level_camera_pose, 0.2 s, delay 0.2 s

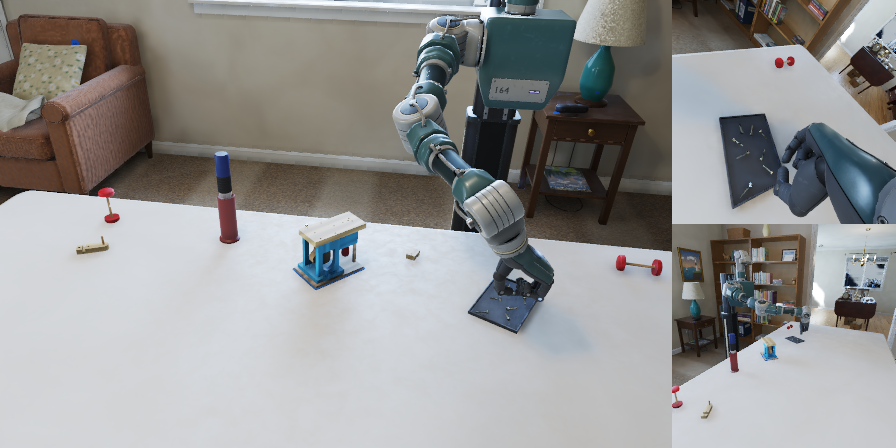R 332 607 766, -11 99 4, 98 11 14, 0, tips 17 37 107, 19 57 108, 7 43 74, -10 40 66, -21 39 60. Base. Camera 662, 1 51 86, 100 -1 0
R583652442489599504598511514000t500500500i500500500m500500500r500500500l500500500 B500500500

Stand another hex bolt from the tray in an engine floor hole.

R583661441488599502596511525000i500499501m500500499r500500499
